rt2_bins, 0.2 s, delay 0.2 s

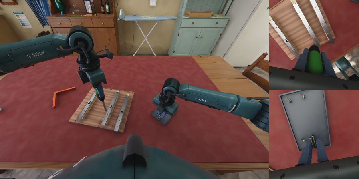R 416 -146 32, 1 0 -100, -70 -72 -1, 13. L 414 148 216, 0 -1 -100, -80 -60 0, 31. Base. Head 0 45. Camera 111 0 531, 71 0 -71, 0 -100 0

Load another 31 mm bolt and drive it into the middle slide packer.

0 128 128 128 128 128 128 224 128 128 128 128 128 128 255 128 128 128 128 128
